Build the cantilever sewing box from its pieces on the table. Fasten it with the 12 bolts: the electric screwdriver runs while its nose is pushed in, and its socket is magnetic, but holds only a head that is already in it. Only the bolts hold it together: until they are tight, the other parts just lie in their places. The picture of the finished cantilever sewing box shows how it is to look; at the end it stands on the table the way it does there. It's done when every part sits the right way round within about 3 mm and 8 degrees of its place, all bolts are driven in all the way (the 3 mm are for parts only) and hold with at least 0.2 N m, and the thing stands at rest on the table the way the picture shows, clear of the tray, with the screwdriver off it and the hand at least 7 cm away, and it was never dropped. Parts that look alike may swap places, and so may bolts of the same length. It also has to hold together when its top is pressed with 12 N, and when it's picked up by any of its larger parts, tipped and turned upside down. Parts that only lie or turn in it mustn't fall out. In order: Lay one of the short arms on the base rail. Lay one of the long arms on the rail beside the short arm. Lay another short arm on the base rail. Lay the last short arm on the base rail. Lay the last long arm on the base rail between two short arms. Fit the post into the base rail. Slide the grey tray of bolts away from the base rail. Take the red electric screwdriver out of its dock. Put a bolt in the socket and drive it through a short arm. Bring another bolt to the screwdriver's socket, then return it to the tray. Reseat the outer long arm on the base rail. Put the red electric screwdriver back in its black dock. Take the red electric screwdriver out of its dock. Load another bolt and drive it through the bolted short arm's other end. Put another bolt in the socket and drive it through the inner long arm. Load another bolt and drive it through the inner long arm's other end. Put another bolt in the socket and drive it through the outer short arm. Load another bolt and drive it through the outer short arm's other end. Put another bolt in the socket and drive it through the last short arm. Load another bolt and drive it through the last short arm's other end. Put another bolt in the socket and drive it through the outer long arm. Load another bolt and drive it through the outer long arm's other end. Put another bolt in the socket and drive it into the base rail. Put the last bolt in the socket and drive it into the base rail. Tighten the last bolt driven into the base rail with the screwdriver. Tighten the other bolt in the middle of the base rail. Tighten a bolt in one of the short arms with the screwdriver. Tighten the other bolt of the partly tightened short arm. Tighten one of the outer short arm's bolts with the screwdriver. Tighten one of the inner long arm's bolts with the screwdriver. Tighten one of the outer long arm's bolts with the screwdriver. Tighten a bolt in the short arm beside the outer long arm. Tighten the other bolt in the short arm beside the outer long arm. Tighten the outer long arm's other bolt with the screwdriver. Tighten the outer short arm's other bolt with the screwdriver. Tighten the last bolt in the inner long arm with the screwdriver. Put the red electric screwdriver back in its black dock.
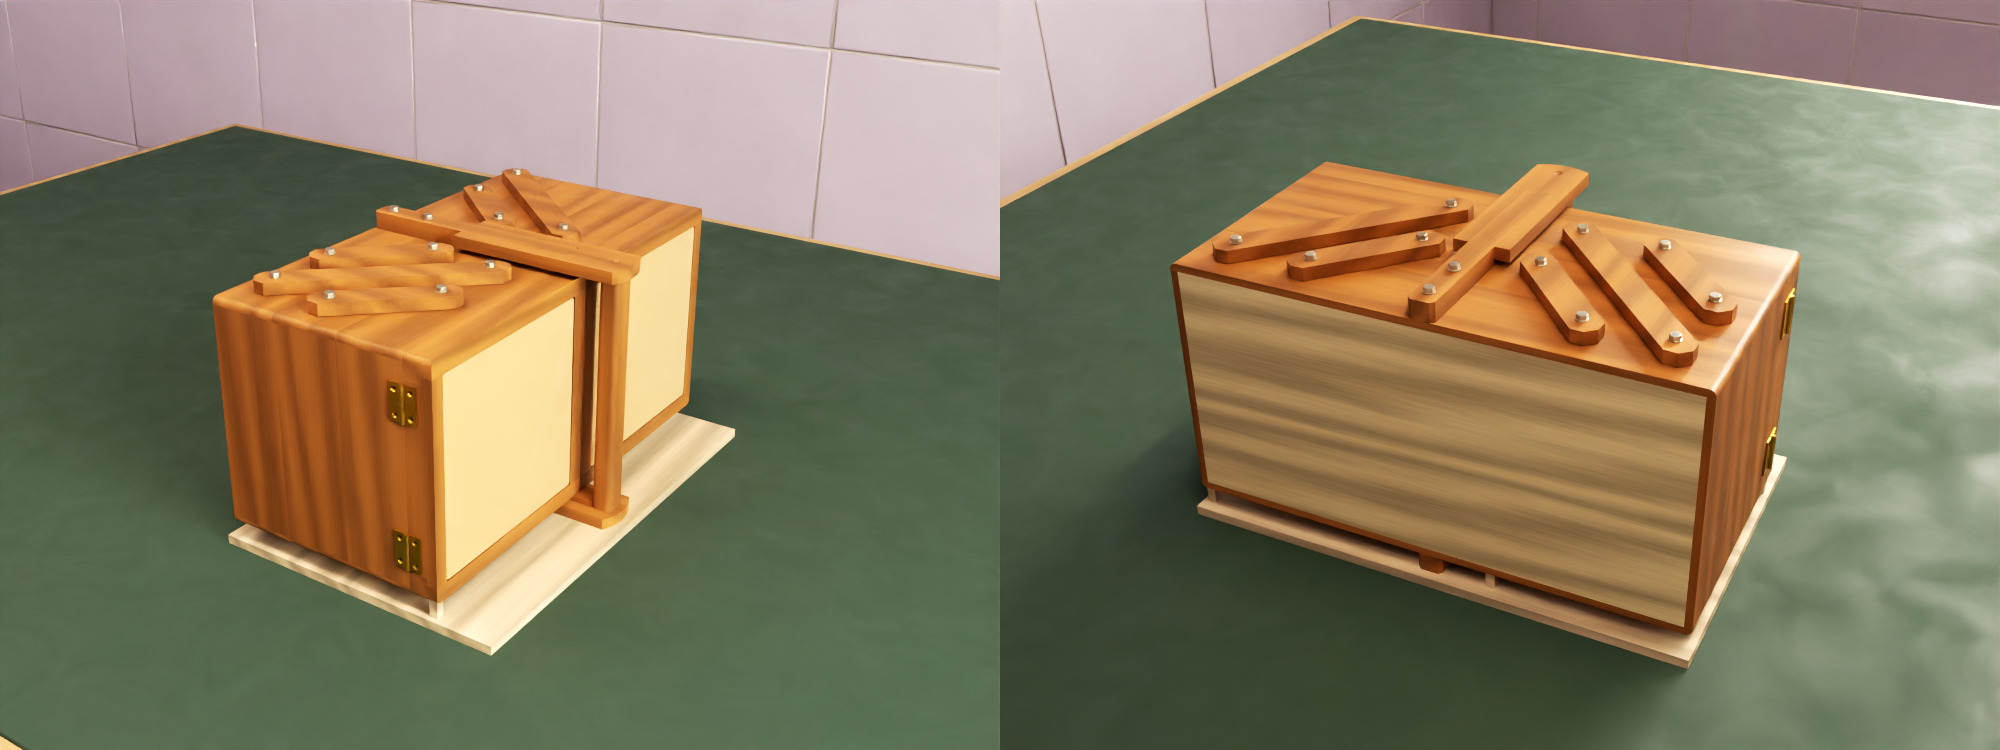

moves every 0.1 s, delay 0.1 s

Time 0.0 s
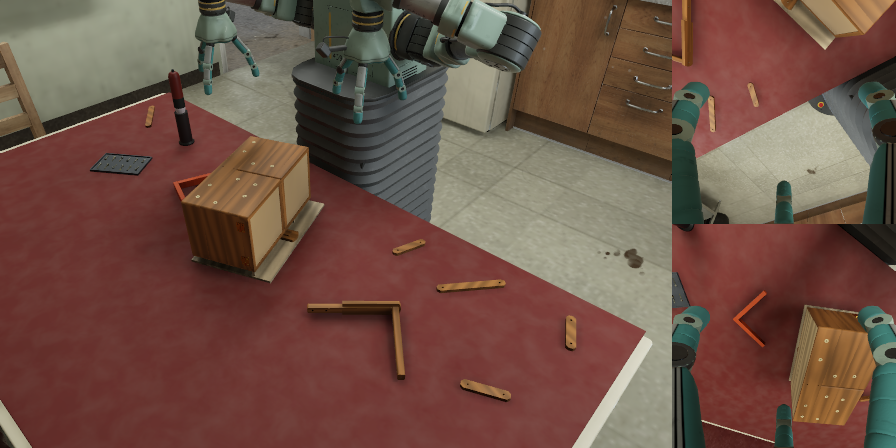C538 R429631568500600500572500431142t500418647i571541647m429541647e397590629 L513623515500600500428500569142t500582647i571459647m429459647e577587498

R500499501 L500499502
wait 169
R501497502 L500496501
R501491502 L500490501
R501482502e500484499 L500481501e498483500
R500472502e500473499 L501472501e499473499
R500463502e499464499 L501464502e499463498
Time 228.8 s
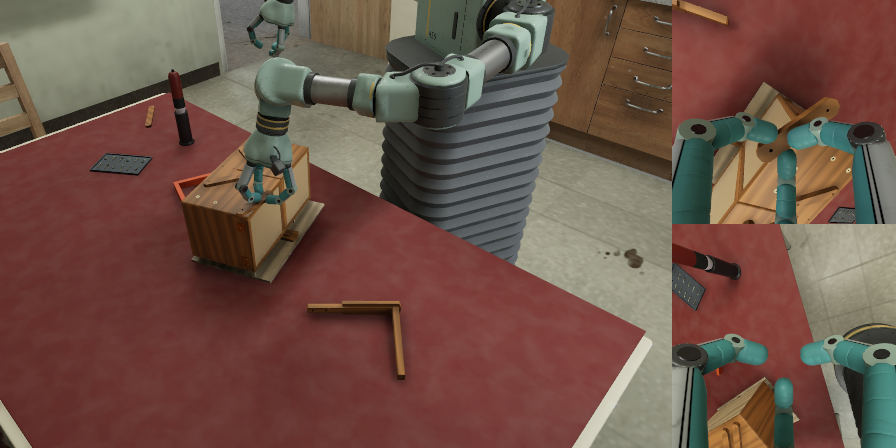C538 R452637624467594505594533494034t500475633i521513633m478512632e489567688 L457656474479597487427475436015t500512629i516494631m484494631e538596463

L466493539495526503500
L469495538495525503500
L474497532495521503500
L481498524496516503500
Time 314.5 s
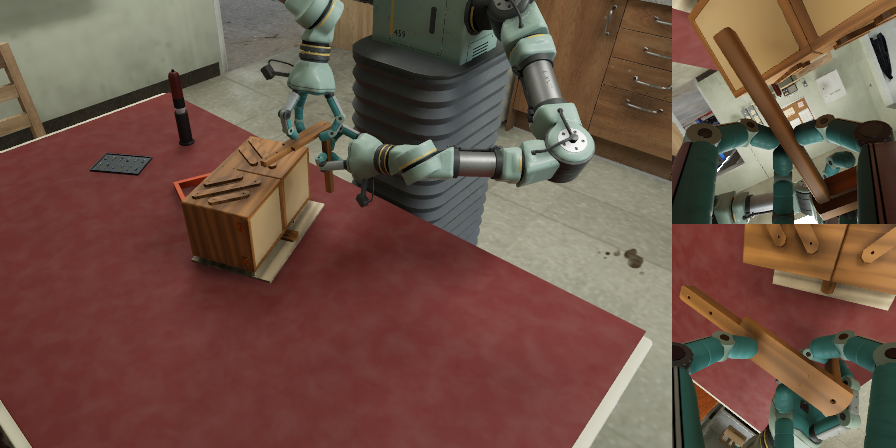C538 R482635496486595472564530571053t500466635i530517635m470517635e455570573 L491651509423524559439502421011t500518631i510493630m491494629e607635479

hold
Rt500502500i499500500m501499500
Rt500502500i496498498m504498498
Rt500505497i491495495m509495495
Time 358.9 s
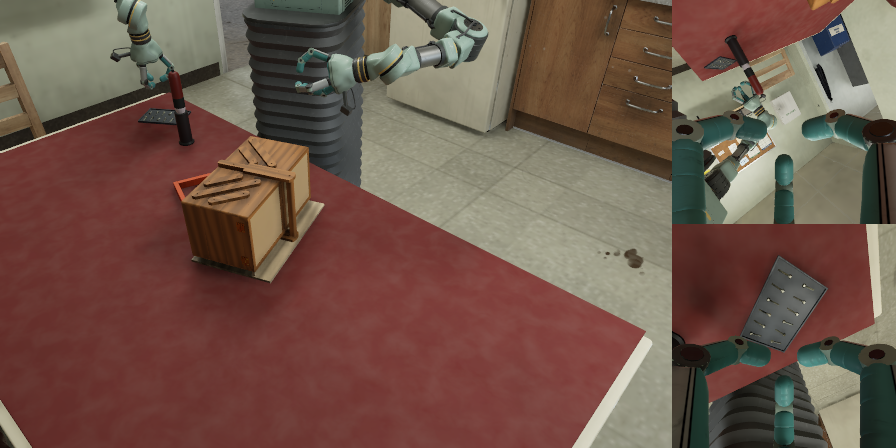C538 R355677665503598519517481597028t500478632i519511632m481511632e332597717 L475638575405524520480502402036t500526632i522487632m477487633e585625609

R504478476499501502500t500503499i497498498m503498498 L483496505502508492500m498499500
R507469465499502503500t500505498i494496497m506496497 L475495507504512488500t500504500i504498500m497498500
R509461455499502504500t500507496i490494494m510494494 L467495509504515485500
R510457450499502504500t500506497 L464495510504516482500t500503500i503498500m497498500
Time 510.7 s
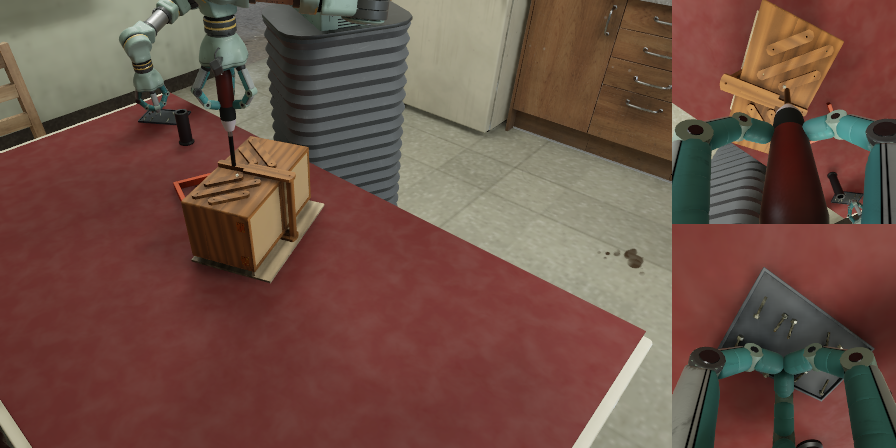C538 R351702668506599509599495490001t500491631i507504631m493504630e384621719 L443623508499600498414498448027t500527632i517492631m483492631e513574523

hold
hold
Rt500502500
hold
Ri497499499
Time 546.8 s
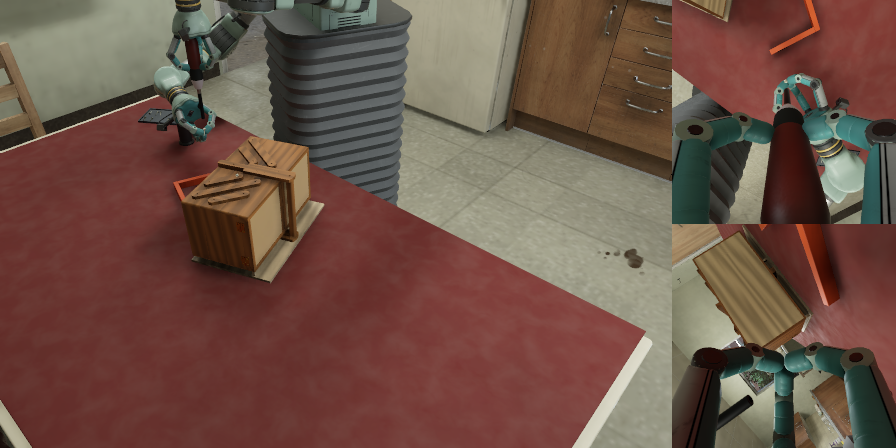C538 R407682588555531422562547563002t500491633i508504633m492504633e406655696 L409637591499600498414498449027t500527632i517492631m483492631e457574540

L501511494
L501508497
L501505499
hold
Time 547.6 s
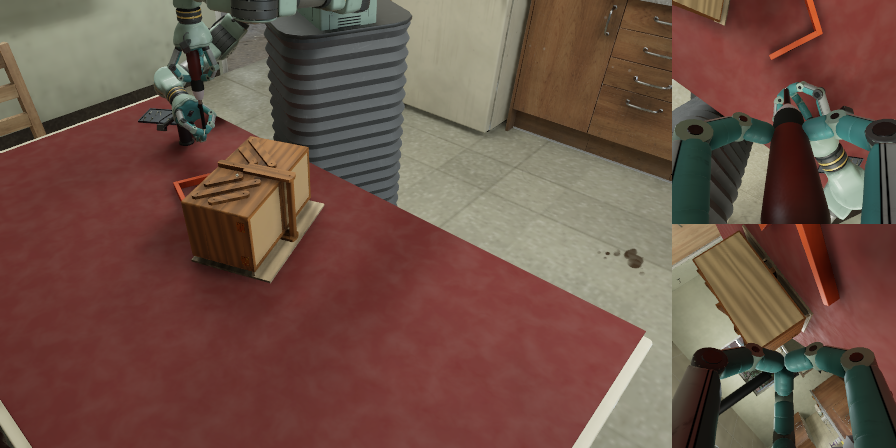C538 R407682588555531422562547563002t500491633i509505633m492504633e406655697 L409642588499600498414498449027t500527632i517492631m483492631e458578539

R501497501 L499499505500441500500
L498499504500436500500
L500499503500465500500t500482488
L501499501500506500500
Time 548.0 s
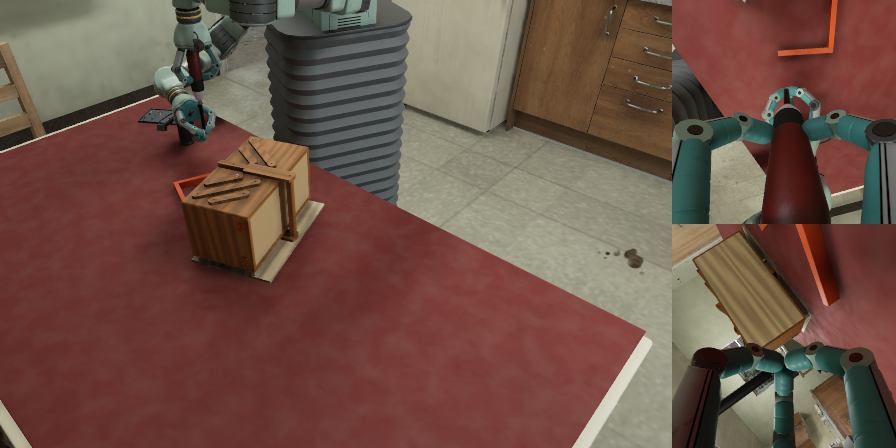C538 R407682588555531422562547563002t500491633i509505634m492504633e406655697 L409643589500600497453498412027t500527632i517492631m483492631e456580540

L502498499500543500500
L503498498500563500500t500483489
L503498497500571501500
L503498497500573501500
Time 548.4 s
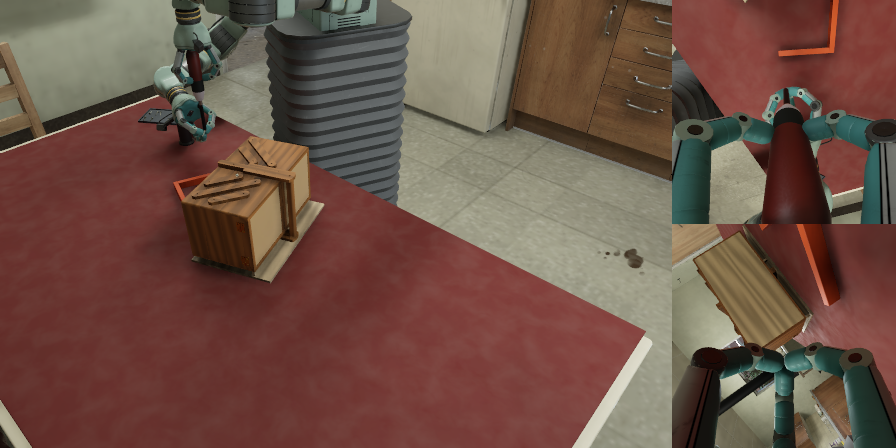C538 R407682587555531422562547563002t500491633i508505634m493505633e406655697 L409643589499600498432498426027t500527632i517492631m483492631e457579539

L502498497500574501500m510507493
L501498498500570501500t500482488
L501498500500537501500
L501498502500495500500
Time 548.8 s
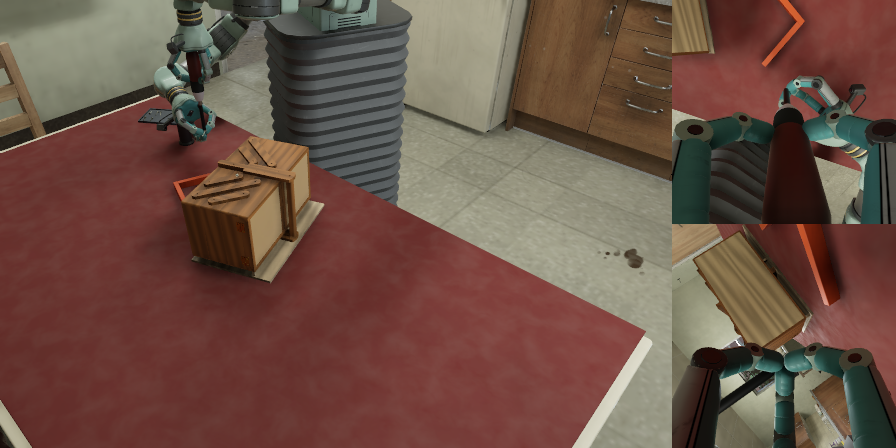C538 R407682588555531422562547563002t500491633i508505634m493505633e406655697 L409643588498600499400498492027t500527632i517492631m483492631e460576538

L501498504500457500500t500483489
L500498505500437500500e492507504
L500498506500429500500
L499498506500426500500
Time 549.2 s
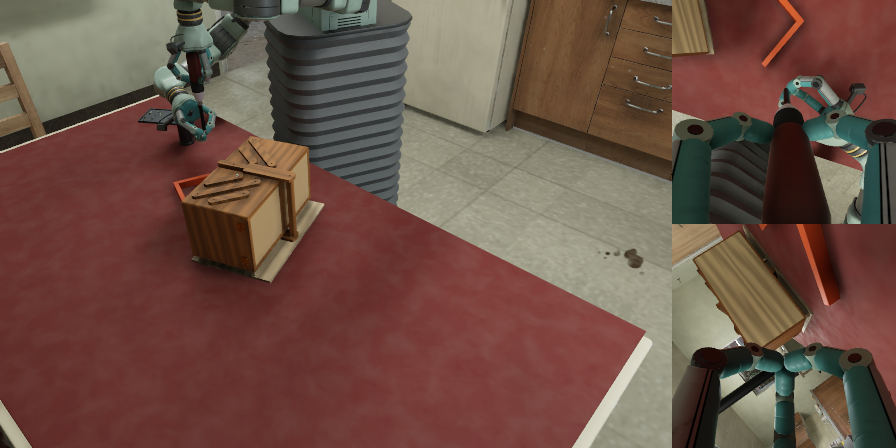C538 R407682588555531422562547563002t500491633i508505634m493505633e406655697 L409643588498600499403498475027t500527632i517492631m483492631e459577538

L498498505500425500500
L498498505500430500500
L499498503500464500500
L501498501500506500500
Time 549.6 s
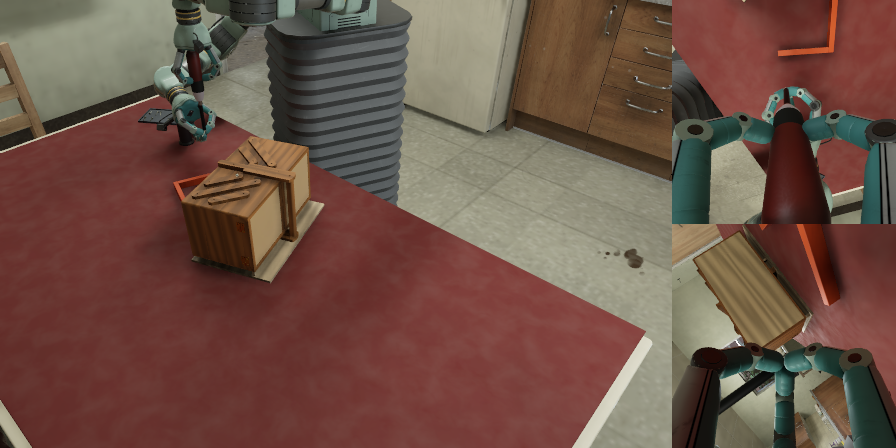C538 R407682588555531422562547563002t500491633i508505634m493505633e406655697 L409643589500600498453498412027t500527632i517492631m483492631e457580540

L502497499500543501500
L503497498500561501500
L503496499500552501500t500482488
L502496500
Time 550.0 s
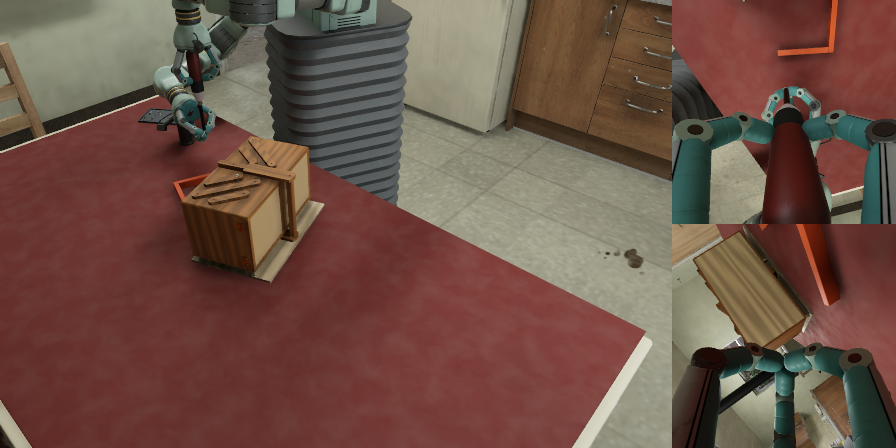C538 R407682588555531422562547563002t500491633i508505634m493505633e406655697 L409643589499600498432498426027t500527632i517492631m483492631e458579539

L501494501
R501499502 L501494501t500483489
L501492502499502500500
L502490502i483515483
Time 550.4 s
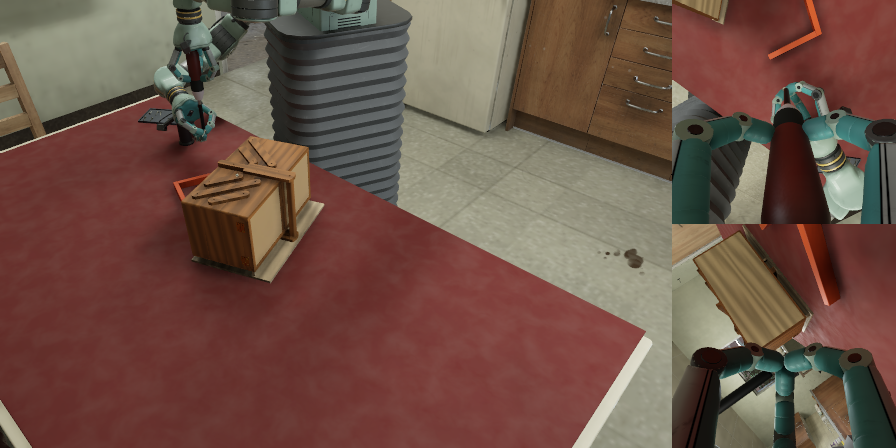C538 R407682588555531422562547563002t500491633i508505634m493505633e406655697 L409642588498600498414497448027t500527632i517492631m483492631e459577539

L502488504
L501486507t500482488
L501483509500500500500
L500481511
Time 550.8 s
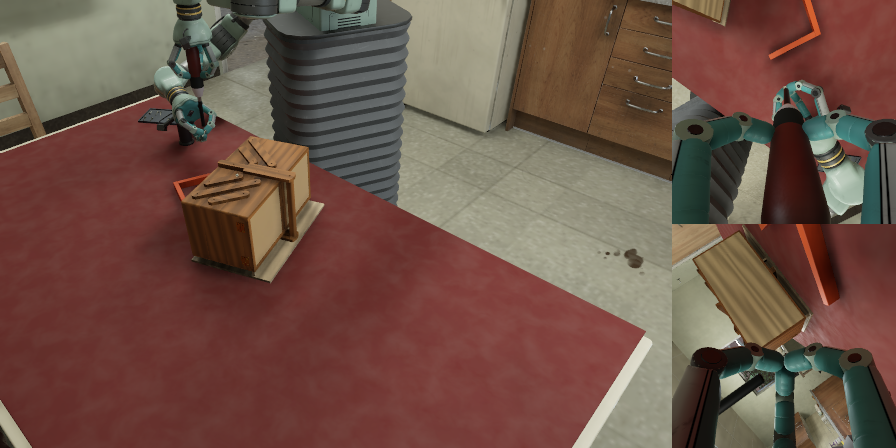C538 R407682588555531422562547563002t500491633i508505634m493505633e406655697 L409640589498600498414497449027t500526632i517492631m483492631e458575539

L501484509
Lt500483489
hold
L501496502
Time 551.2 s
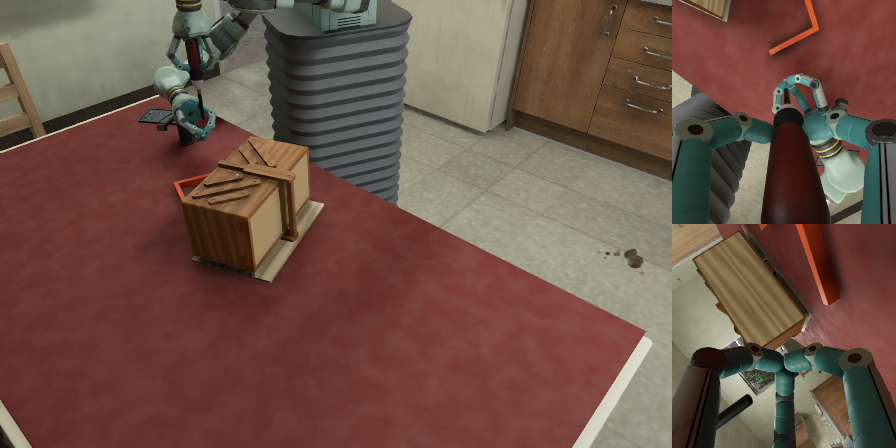C538 R407682588555531422562547563002t500491633i508505634m493505633e406655697 L409636591498600498414497449027t500526632i517492631m483492631e457573541

Lt500482488
hold
hold
Lt500483489
hold
hold
Lt500482488
hold
hold
Lt500483489
hold
hold
Lt500482488
hold
hold
Lt500483489
hold
hold
Lt500482488
hold
hold
Lt500483489
hold
hold
Lt500482488
hold
hold
hold
hold
Lt500483489
hold
hold
Lt500482488
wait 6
Li482514483
hold
hold
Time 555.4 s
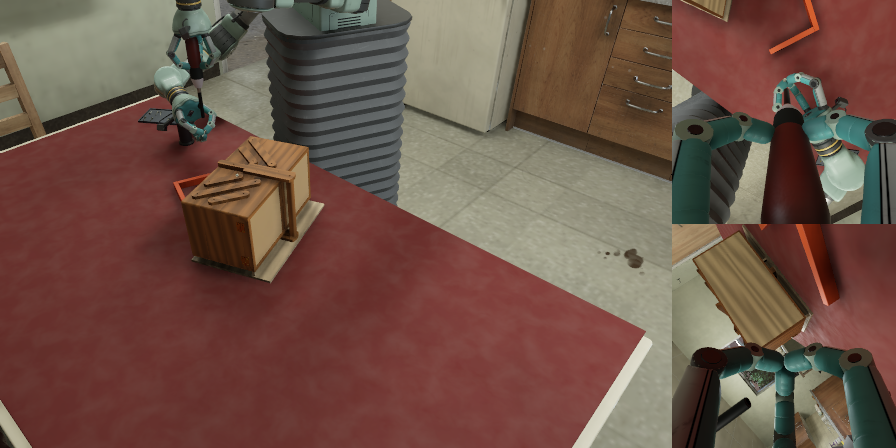C538 R407682588555531422562547563002t500491633i508505634m493505633e406655697 L409635591498600498414497449027t500526632i517492631m483492631e457573541

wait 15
Lm511508492
hold
hold
hold
hold
hold
hold
hold
hold
R496496507
R490492517
R483487528505499501500
R480482538511498501500
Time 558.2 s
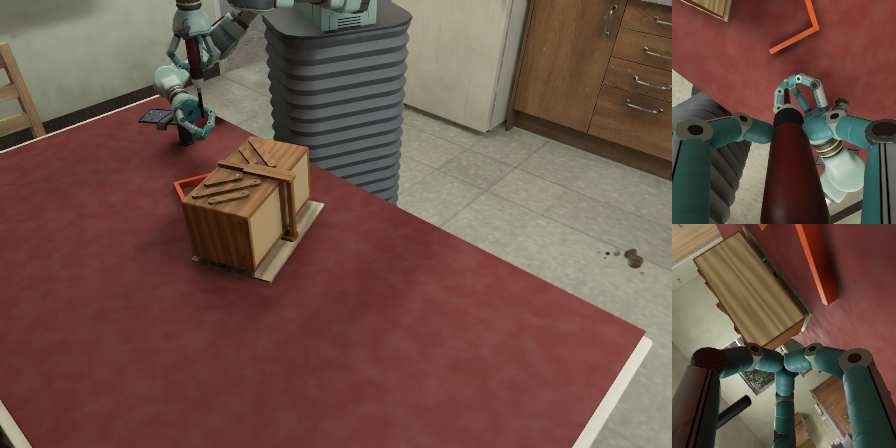C538 R406681589555531422562547563002t500491633i508505634m493505633e405655698 L409635591498600498414497449027t500526632i517492631m483492631e457573541

R478479543518498501500e472471526
R478478545522498502500
R479482545525499502500
R479487545526500503500
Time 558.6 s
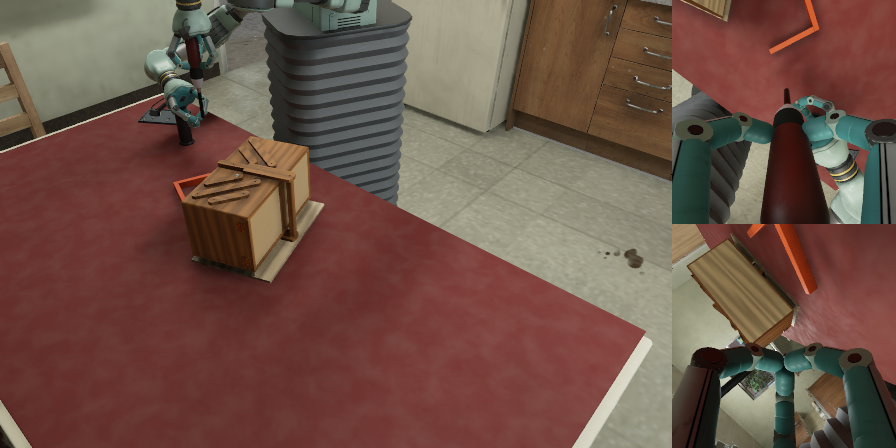C538 R400676600556542428561539570002t500491633i507505634m493505633e398648706 L409635592498600498414497449027t500526632i517492631m483492631e457573541

R479493545527501504500
R478499545527502504500
R477503545526504505500
R476507545526506505500
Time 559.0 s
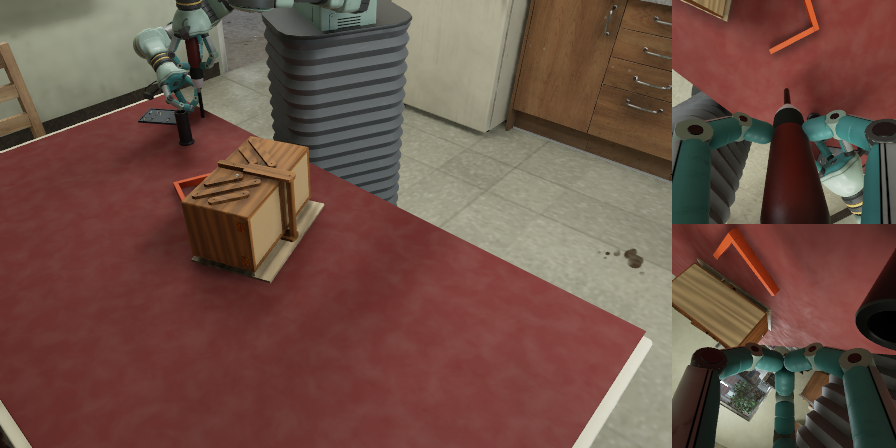C538 R394674614554561442560520577002t500491633i507505634m493505633e390637713 L409635592498600498414497449027t500526632i517492631m483492631e457573541

R475509545525507506500
R476511545525508507500
R475513545524509508500
R475514545524510508500
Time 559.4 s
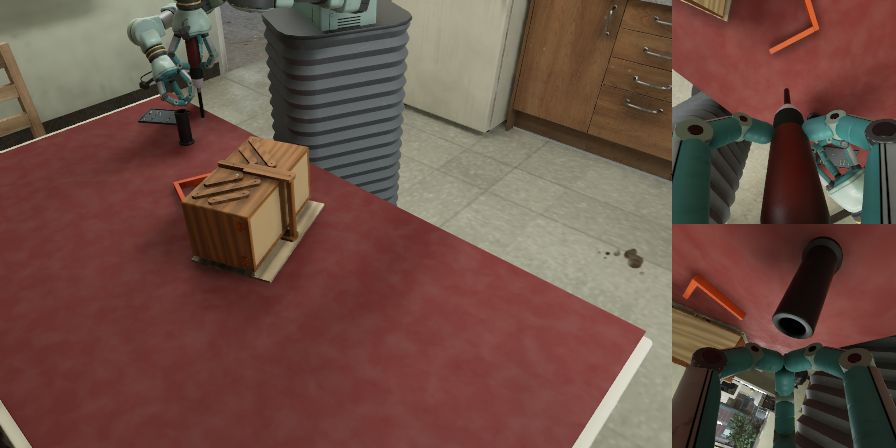C538 R386678628547577457565503576002t500491633i507505634m493505633e386628718 L409635592498600498414497449027t500526632i517492631m483492631e457573541

R473517545523511509500i499499499
R472518545522512509500
R471519545521513510500
R471519544521513511500
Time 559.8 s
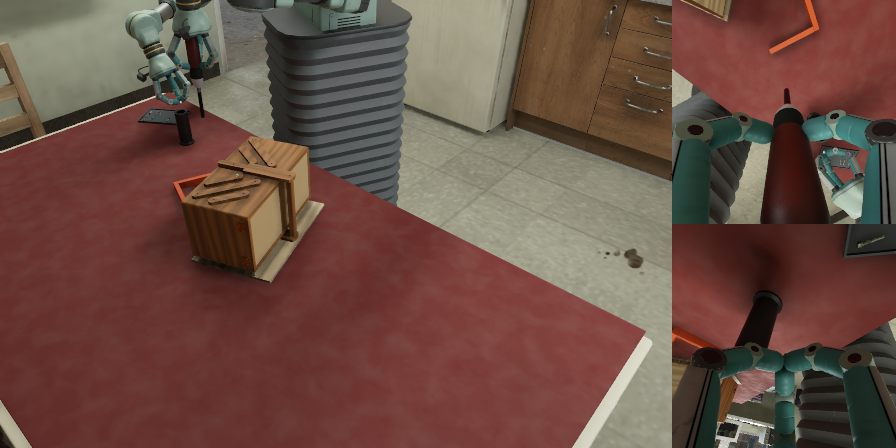C538 R378683642536589472573491568002t500491633i507505633m493505633e385622722 L409635592498600498414497449027t500526632i517492631m483492631e457573541

R472519544520514512500
R473519542519514512500
R475519542518515513500
R474518542517516513500
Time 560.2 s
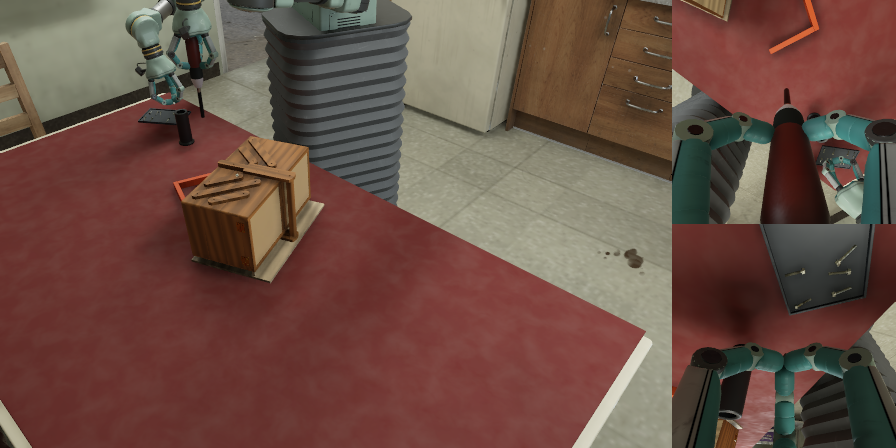C538 R369690655523596487583487554002t500491633i507505633m493505633e384619726 L409635592498600498414497449027t500526632i517492631m483492631e457573541

R474518542517516514500
R474518541516516514500
R479521534513513512500
R484526525509510509500
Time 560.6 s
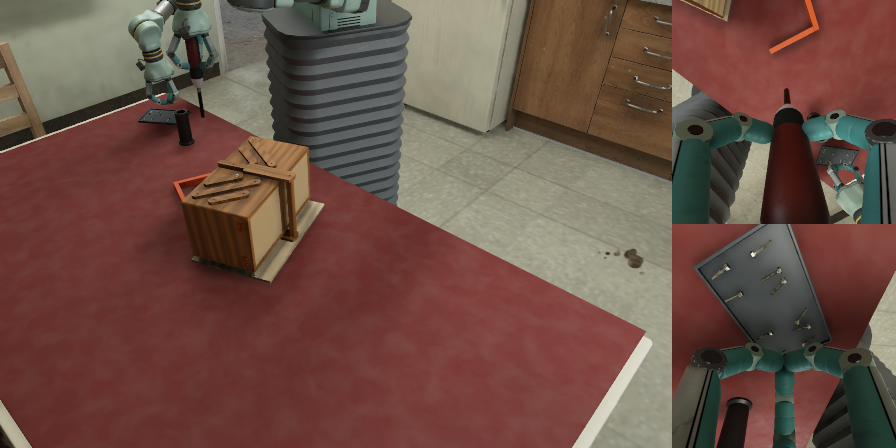C538 R361696668510600502592490538002t500491633i507505633m493505633e384618729 L409635592498600498414497449027t500526632i517492631m483492631e457573541

R491529515
R496530507
R499524503
R500516501501500501500t500500499i500500499m499500500
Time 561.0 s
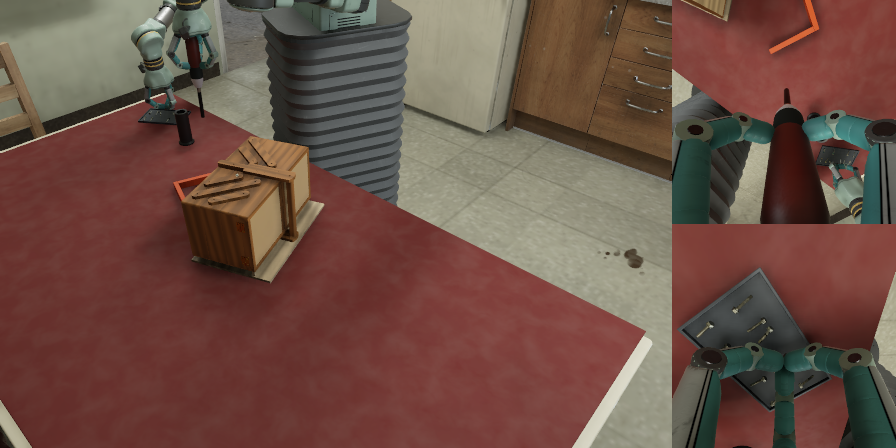C538 R356704675503600509595494529002t500491633i507505633m493505633e385621728 L409635592498600498414497449027t500526632i517492631m483492631e457573541

R500508500t500497500i503502499m497501500
Ri504502499m496501500
Rt500497500m497501500
hold
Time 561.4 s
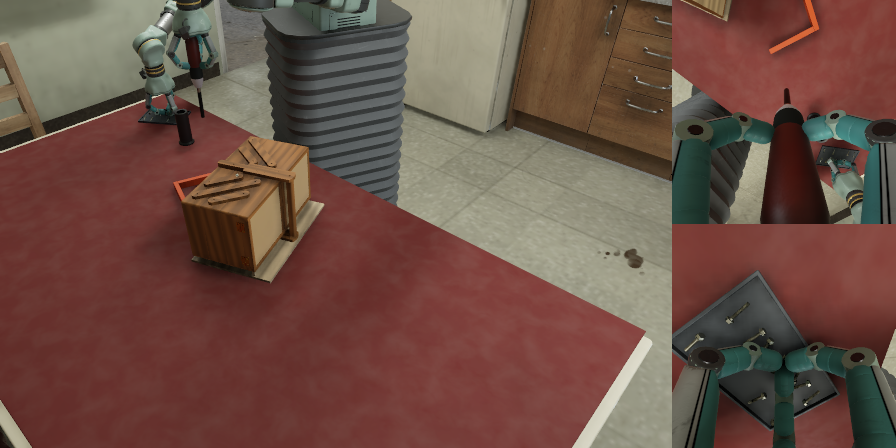C538 R356708675502599510596495529006t500489633i509506632m491505633e386623727 L409635592498600498414497449027t500526632i517492631m483492631e457573541

R502498500t500497500i502501500m498501500
R502496500
R502490500m499501500
R501482500
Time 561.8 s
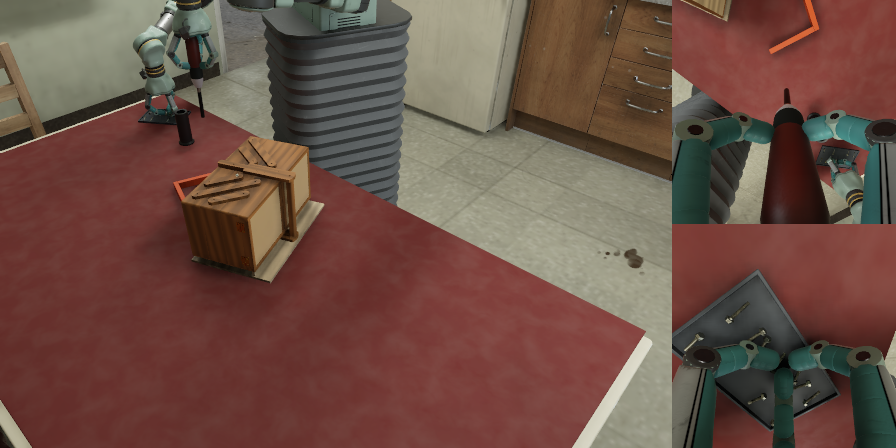C538 R356708675502599510596495529012t500486632i512507632m488506633e386623727 L409635592498600498414497449027t500526632i517492631m483492631e457573541

R502471496
R503461491t500501500
R504457484
R504459481
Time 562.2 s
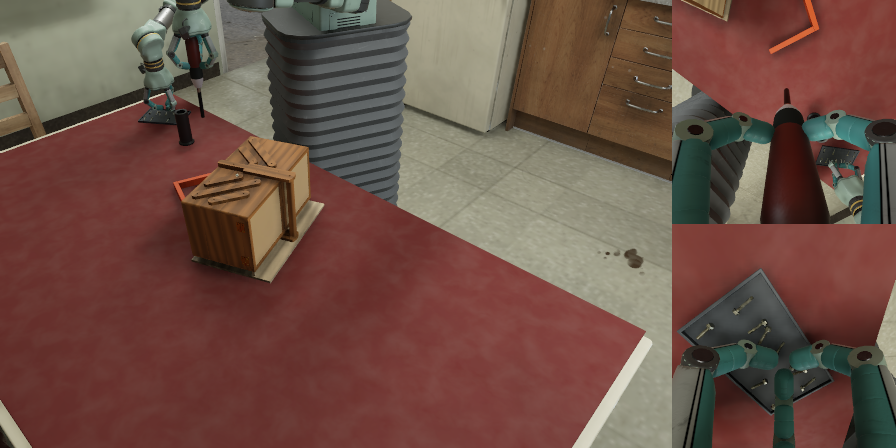C538 R356702674502599510596495529013t500485633i512507632m488507633e384620728 L409635592498600498414497449027t500526632i517492631m483492631e457573541

R504469483
R503480488 L501498500
hold
hold
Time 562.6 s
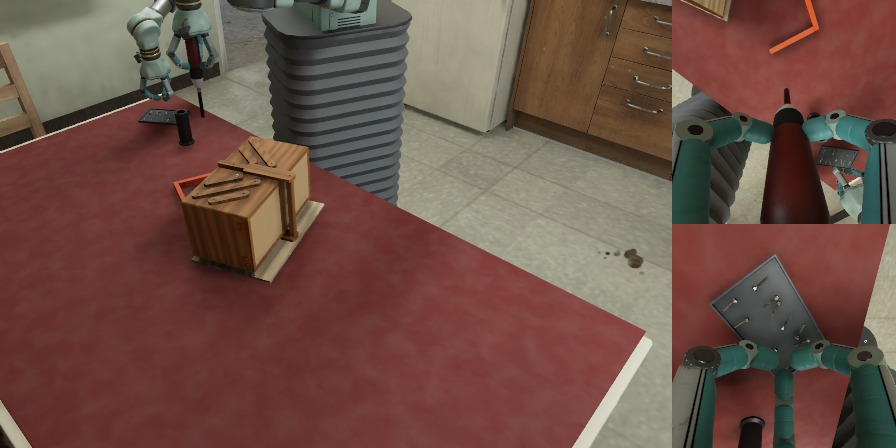C538 R357692668502599510596495529012t500486633i512507632m488507633e383614725 L409635592498600498414497449027t500526632i517492631m483492631e457573541

hold
hold
hold
hold
Lm512508492
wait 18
Lm512508491
hold
hold
hold
hold
hold
hold
hold
hold
hold
hold
hold
hold
hold
hold
hold
hold
hold
Li482513484
hold
hold
hold
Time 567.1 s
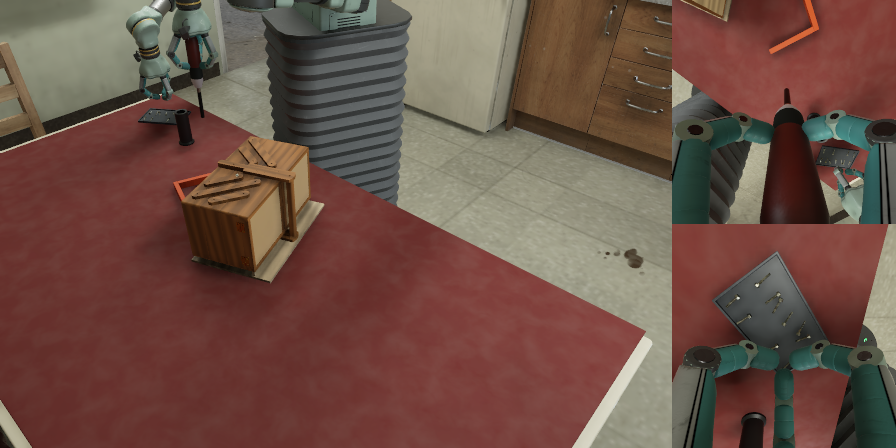C538 R357691668502599510596495529012t500486633i512507632m488507633e382614725 L409635592498600498414497449027t500526632i517492631m483492631e457573541

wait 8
Lt500483489
hold
hold
hold
hold
hold
hold
Lm513507491
hold
hold
hold
hold
hold
hold
R501502503500497500500 Lm513508491
R500506506500492500500
R498513510500486500500
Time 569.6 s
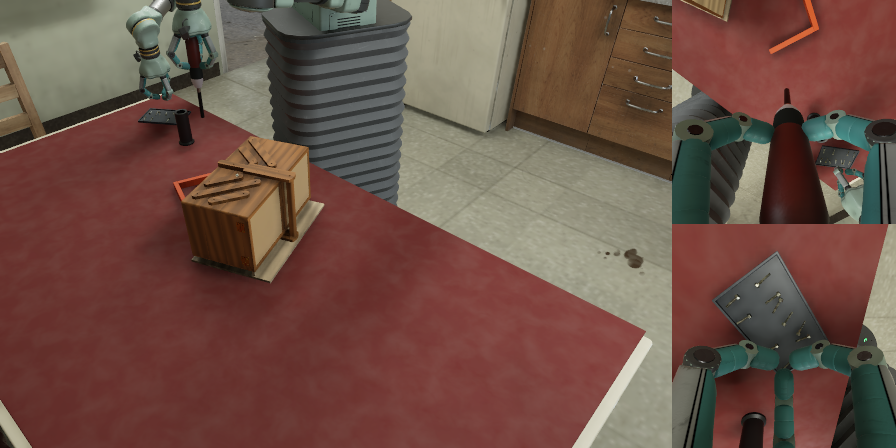C538 R357691668502599510595495529012t500486633i512507632m488507633e382614725 L409635592498600498414497449027t500526632i517492631m483492631e457573541

R496518514500480500500i499500500
R496522517499477500500
R496523519499475501500
R497523517499476501500
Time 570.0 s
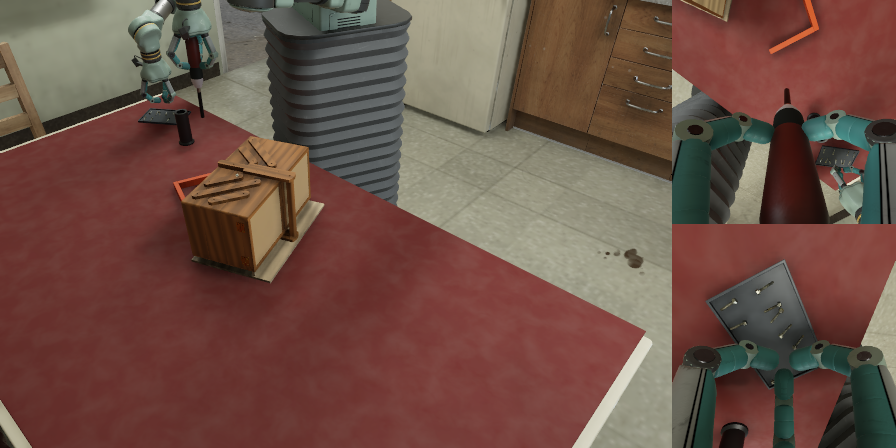C538 R356696671501599511589494545012t500486633i512507632m488507633e383615727 L409635592498600498414497449027t500526632i517492631m483492631e457573541

R497523515500478501500
R498522511500484500500
R498519507
R499517503
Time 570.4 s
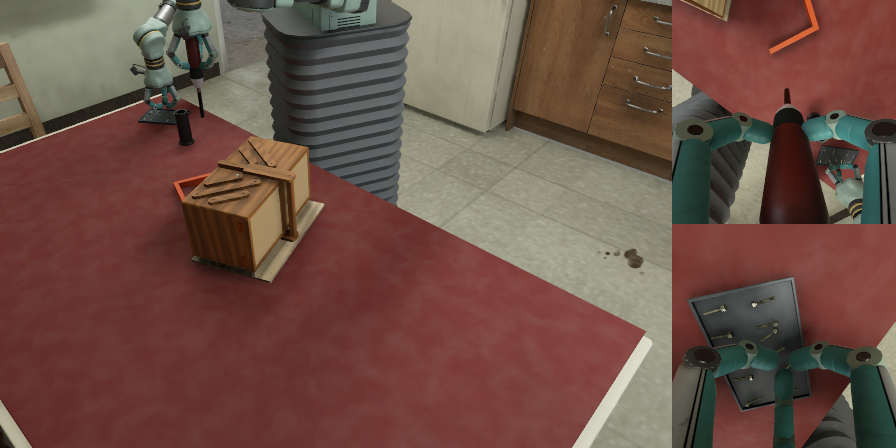C538 R355703676498599510576495564012t500486633i511507632m488507633e384618729 L409635592498600498414497449027t500526632i517492631m483492631e457573541

R501514501t500501500i500499500m501499500
R501511500
R501509501
R501506501
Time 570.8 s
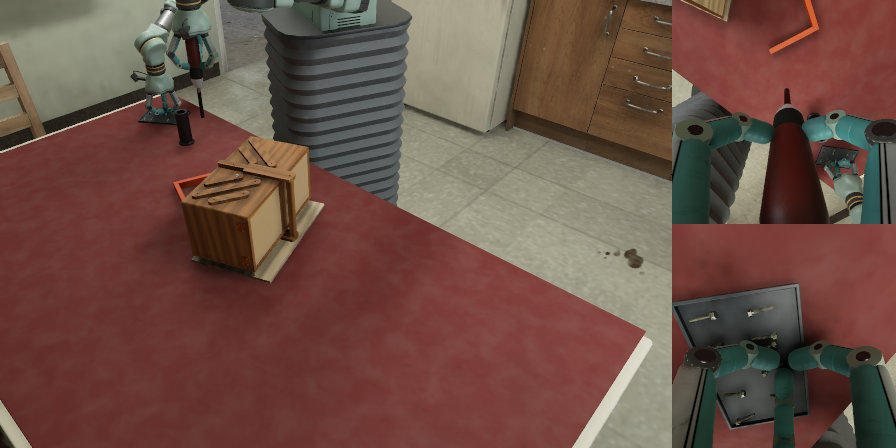C538 R354708677498599510574495567010t500487632i512507632m489506633e385621729 L409635592498600498414497449027t500526632i517492631m483492631e457573541

hold
hold
Rt500502499i497499498m503498498
Rt500504498i494497497m505497497
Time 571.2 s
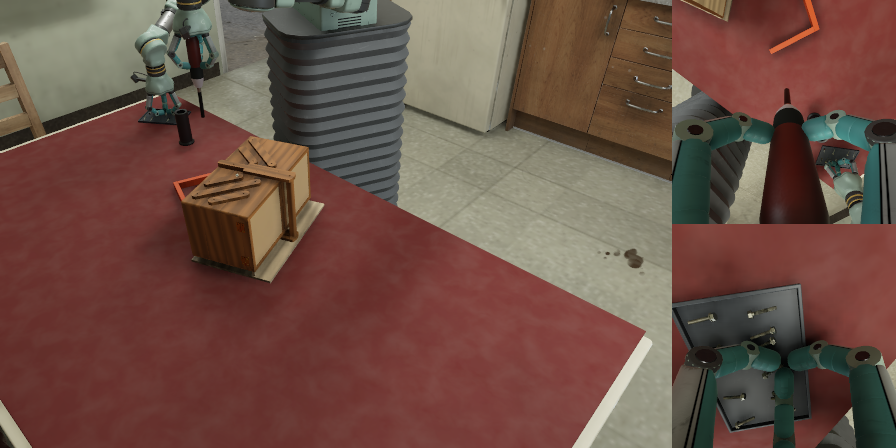C538 R354709677498600509574495567009t500488632i511506632m490506632e385621728 L409635592498600498414497449027t500526632i517492631m483492631e457573541

Rt500504498i494497496m506496496
Rt500503499i495497497
R502504502t500503499 Lm513508490
hold
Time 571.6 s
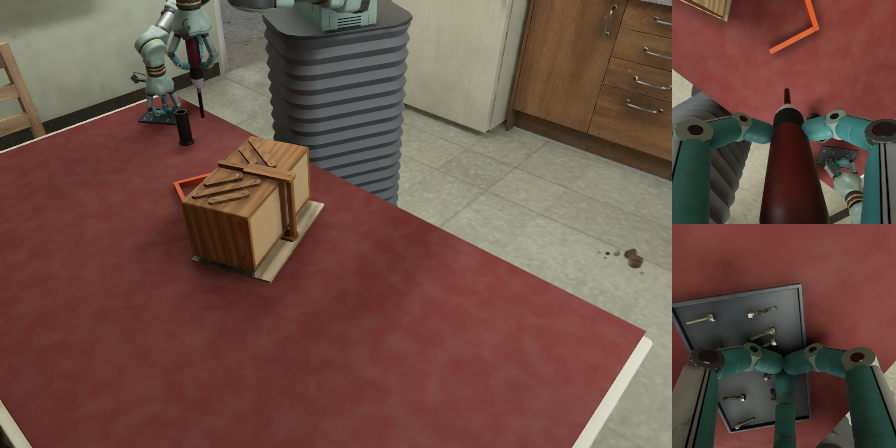C538 R354709676498600509574495567001t500490630i507504630m494505629e385621728 L409635592498600498414497449027t500526632i517492631m483492631e457573541

Rm503496499
hold
Ri496498498
Rt500503499
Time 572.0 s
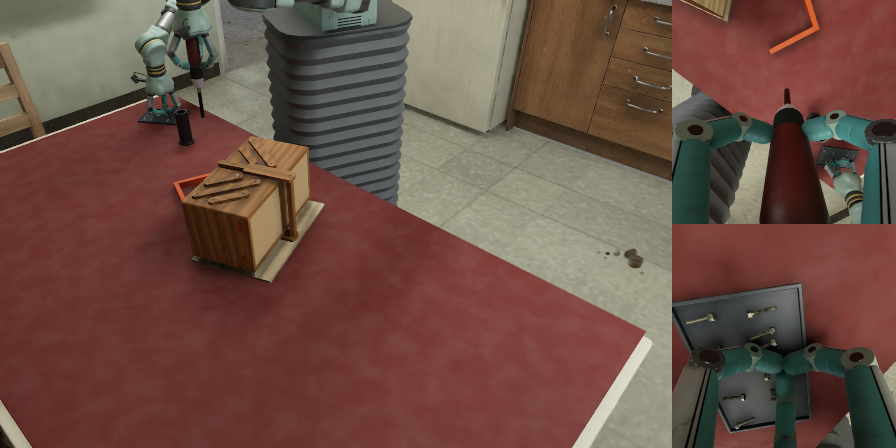C538 R354709676498600509574495567001t500491631i507504630m494505629e385621728 L409635592498600498414497449027t500526632i517492631m483492631e457573541

hold
R501502502t500504498
R502498502m503495498e501504499
R502494501
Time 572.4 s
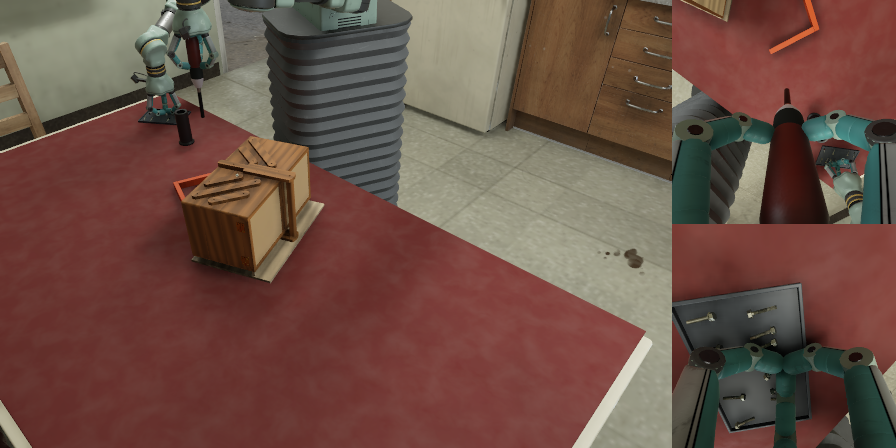C538 R354709676498600509574495567000t500491631i507503630m494505630e385621728 L409635592498600498414497449027t500526632i517492631m483492631e457573541

R502488501
R501483500
R501479500i495498497
R501480501
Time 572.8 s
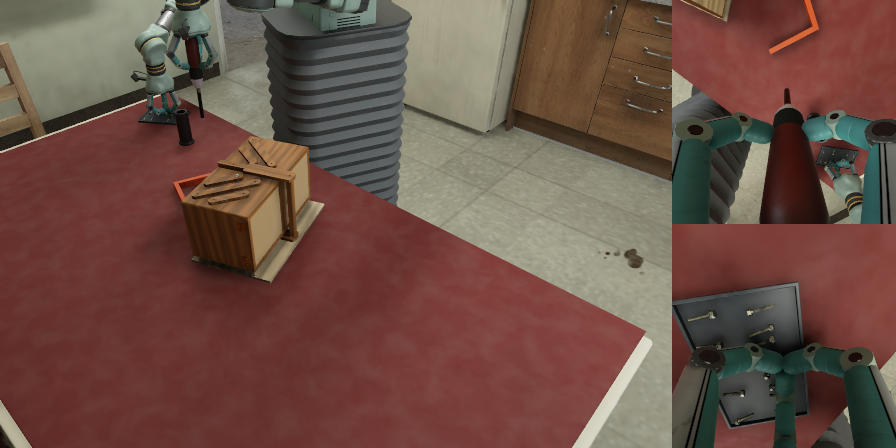C538 R354707677498600510574495567000t500491631i507503630m494505630e385621729 L409636592498600498414497449027t500526632i517492631m483492631e457573541

R502485501m504495497
Rt500505498
hold
hold
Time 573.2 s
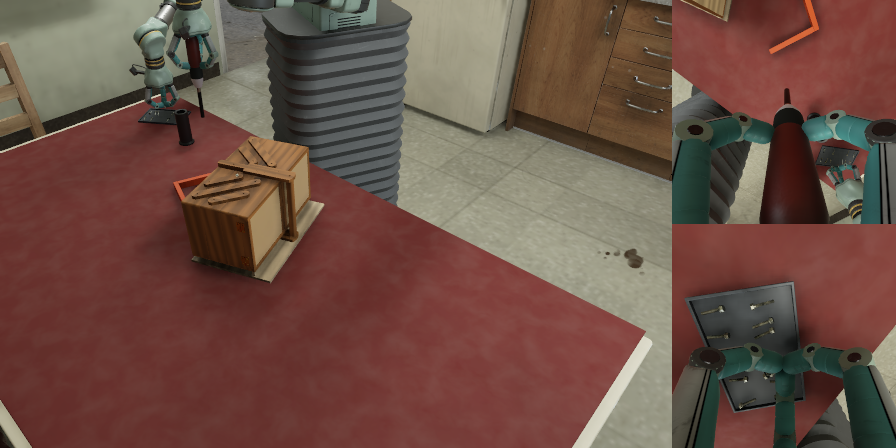C538 R354702677498599510574495567000t500491631i506503631m494505631e385618731 L409635592498600498414497449027t500526632i517492631m483492631e457573541

Rt500505497m505494496
Rm505496497
hold
hold
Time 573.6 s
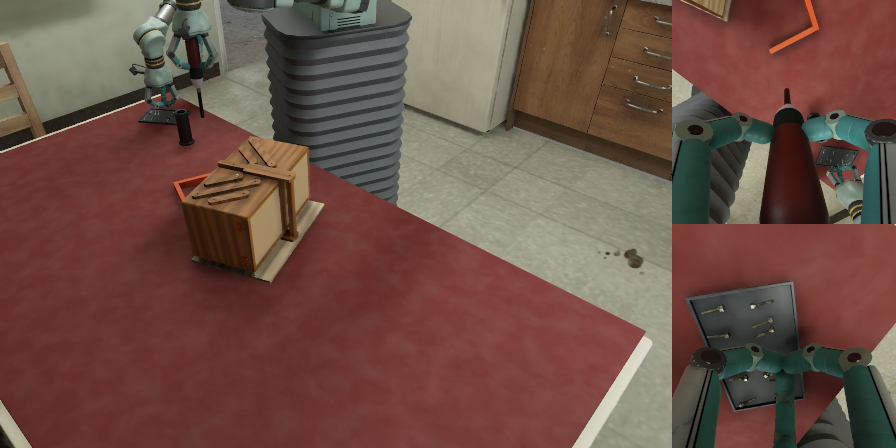C538 R355702677498599510574495567000t500491632i507503631m494505631e385618731 L409635592498600498414497449027t500526632i517492631m483492631e457573541

hold
hold
Ri495497496
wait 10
R501494500 L502496500
R501488500 L502492499500500499500
R504480495498498499500 L502493498
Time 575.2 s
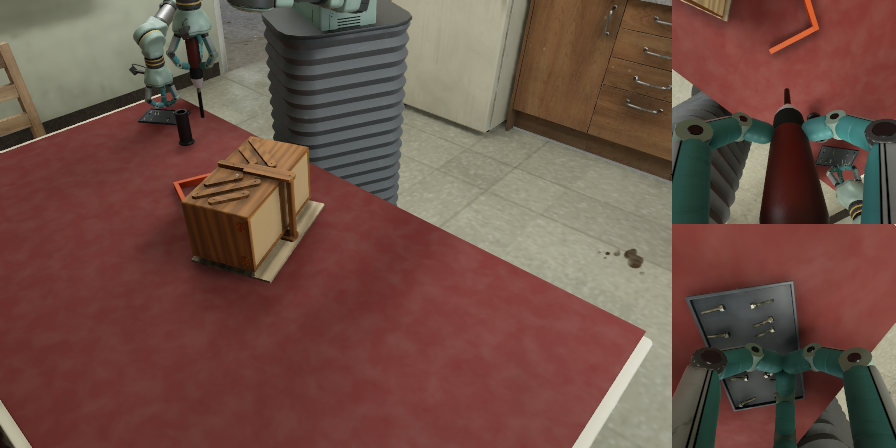C538 R355702677498599510574495567000t500491632i507503631m494505631e384618731 L409635592498600498414497449027t500526632i517492631m483492631e457573541

R511474487495495496500 L501498498
R518473477491492492500 L501503499500500499500
R525475469488490489500
R529478462485489487500 Lm514508490
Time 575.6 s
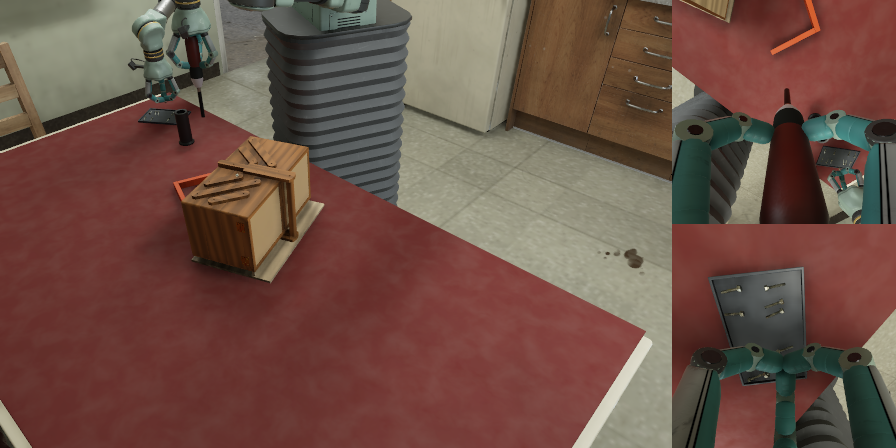C538 R357695673502600505570496571000t500491632i507503631m494505631e384615732 L409635591499600498414498449027t500526632i517492631m483492631e458572541

R532480457483488486500 L501499500
R534480454482488486500
R535480454481488486500
R535479453480489486500
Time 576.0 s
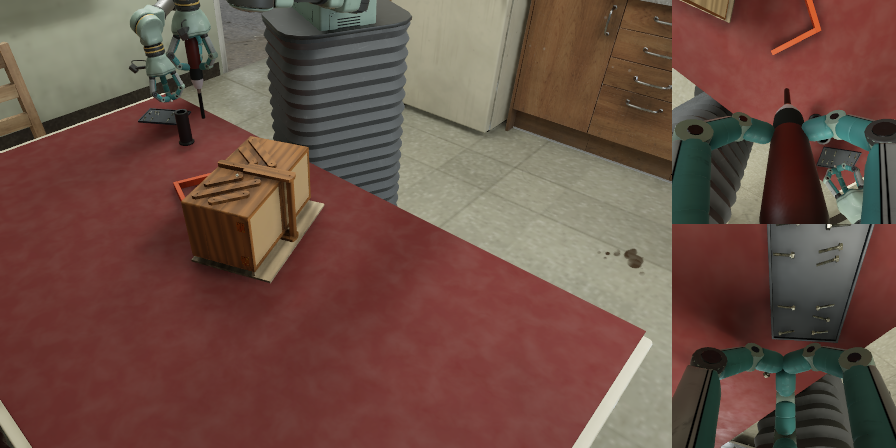C538 R367690659516598489561499579000t500491632i507503631m494505631e384615730 L409636591500600498414499449027t500526632i517492631m483492631e457573541

R535479453479491487500
R534479452478492487500
R535479451478493487500
R534478449477494488500
